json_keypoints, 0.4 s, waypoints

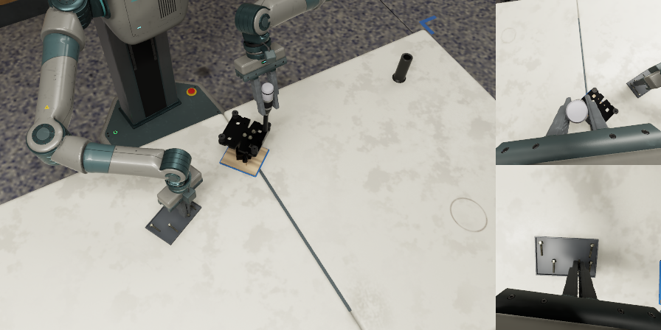R 675 -262 775, 0 0 -100, -24 97 0, 4. L 655 48 1021, 34 -3 -94, -9 -100 0, 33. Base. Camera 1322 -527 2128, -42 32 -85, 59 81 1
{"right": {"points": [675.4, -262.1, 895.0, 678.1, -273.9, 775.1, 672.5, -250.8, 775.0]}, "left": {"points": [613.7, 51.1, 1133.2, 652.7, 21.5, 1020.5, 657.3, 74.1, 1020.7]}, "base": [0.0, 0.0, 0.000]}

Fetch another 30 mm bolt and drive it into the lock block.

{"right": {"points": [675.9, -262.2, 930.1, 679.8, -269.1, 809.9, 674.2, -249.9, 810.3]}, "left": {"points": [614.2, 51.0, 1128.2, 653.8, 28.9, 1015.5, 657.1, 66.5, 1015.6]}}
